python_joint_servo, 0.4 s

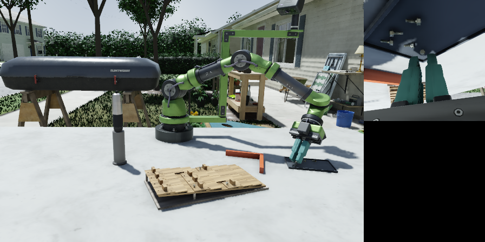R joints -63 61 4 61 -67 95 101, 326 407 30, 40 -47 -79, 76 65 0, 11. Camera 1157 4 359, -97 2 -24, 2 100 1
arm.servo_j([-1.096, 1.061, 0.073, 1.071, -1.171, 1.656, 1.759])
arm.gripper.move(0.011)

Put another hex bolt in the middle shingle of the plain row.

arm.servo_j([-1.124, 1.206, 0.158, 0.921, -1.548, 1.964, 1.691])
